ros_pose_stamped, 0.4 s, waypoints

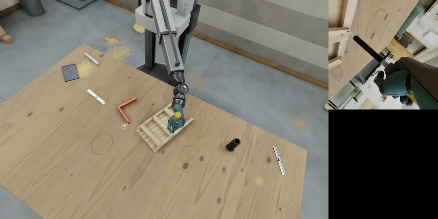R 753 497 156, 95 -30 -9, 29 94 -16, 0, tips 36 65 102, 19 31 73, 5 28 74, -9 26 68, -20 27 68. Base. Camera 1124 621 943, -50 -21 -84, -49 87 7
pose: {position: {x: 0.7528, y: 0.4968, z: 0.1560}, orientation: {x: 0.054, y: 0.736, z: -0.157, w: 0.656}}
gripper: {position: 0.0000}
thumb: {thumb_x: 0.0359, thumb_y: 0.0652, thumb_z: 0.1018}
index: {index_x: 0.0189, index_y: 0.0314, index_z: 0.0735}
middle: {middle_x: 0.0054, middle_y: 0.0283, middle_z: 0.0741}
ring: {ring_x: -0.0086, ring_y: 0.0260, ring_z: 0.0683}
little: {little_x: -0.0204, little_y: 0.0272, little_z: 0.0683}
base: {forward: 0.0000, left: 0.0000, turn_left: 0.000}

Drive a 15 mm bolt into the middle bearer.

pose: {position: {x: 0.7529, y: 0.4972, z: 0.1540}, orientation: {x: 0.054, y: 0.738, z: -0.157, w: 0.654}}
thumb: {thumb_x: 0.0337, thumb_y: 0.0675, thumb_z: 0.1013}
index: {index_x: 0.0209, index_y: 0.0304, index_z: 0.0695}
middle: {middle_x: 0.0054, middle_y: 0.0282, middle_z: 0.0740}
ring: {ring_x: -0.0088, ring_y: 0.0272, ring_z: 0.0574}
little: {little_x: -0.0175, little_y: 0.0282, little_z: 0.0524}
base: {forward: 0.0001, left: -0.0004, turn_left: 0.000}
